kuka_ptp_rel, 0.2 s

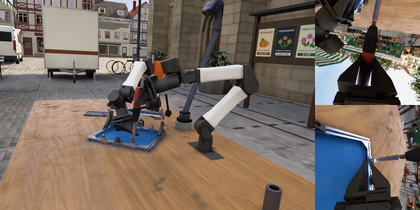R joints 45 34 98 4 56 78, 334 154 56, 1 80 -61, 34 57 75, 13. L joints 18 -42 140 12 90 0, 353 203 202, 89 -30 -34, 31 95 0, 31. Camera 655 1112 408, -39 -90 -21, -92 39 5

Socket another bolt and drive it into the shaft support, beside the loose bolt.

L: PTP_REL {A1 0.00, A2 -1.74, A3 1.65, A4 -1.17, A5 0.00, A6 0.00}
L: GRIP(21.0)
